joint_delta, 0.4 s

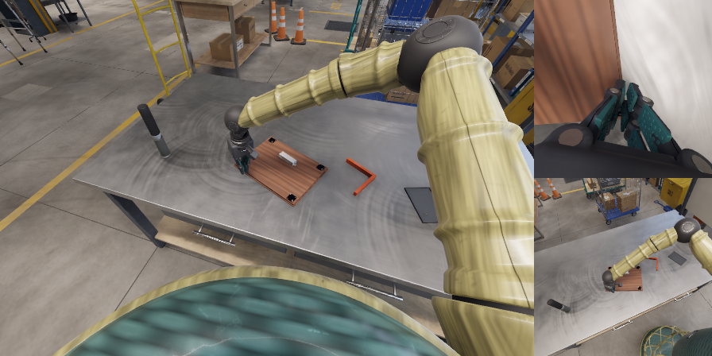R joints 108 0 57 93 106 56 46, 679 218 36, 5 4 -100, -61 80 0, 6. Torso joints 579. Camera 126 14 663, 63 12 -77, 19 -98 0

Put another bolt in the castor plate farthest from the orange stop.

R498499499499498498501494
